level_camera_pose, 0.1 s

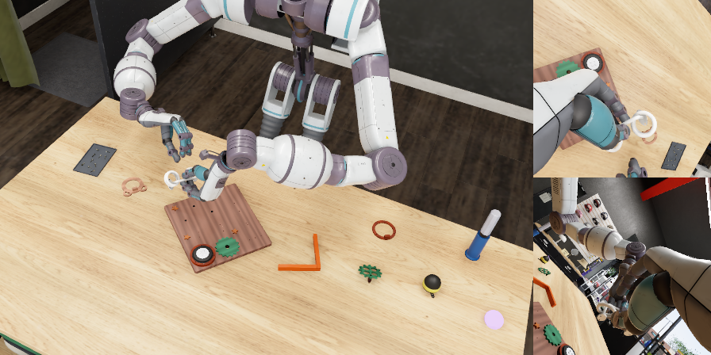R -202 1139 1175, 39 55 -74, 61 -76 -24, 30, tips 21 33 153, 30 83 154, 6 83 154. L -174 1152 1078, -69 42 59, -8 -85 51, 1, tips 22 -49 152, 30 -69 154, 6 -71 153. Base. Camera 2149, 4 72 69, 100 -5 0
R449785544539555426561424476030t500500500i500500500m500500500 L457788519431542559492415551001t500500500i500500500m500500500 B500500500

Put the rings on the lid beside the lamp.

R445781548538559429564428474030 L460797518438554557484420558000t503488496i499510496m500503498
